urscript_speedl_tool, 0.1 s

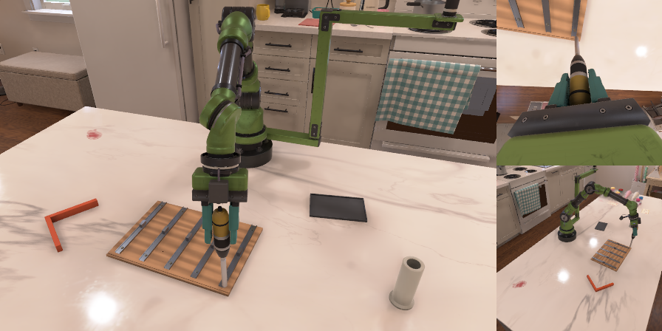R -54 466 489, -2 95 -32, 100 2 -3, 35. Camera 632, 0 54 84, 100 1 0

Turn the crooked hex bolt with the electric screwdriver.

speedl(in_tool([-0.004, 0.033, -0.001, 0.20, 0.13, -0.07]), a=5)
rq_move(255)
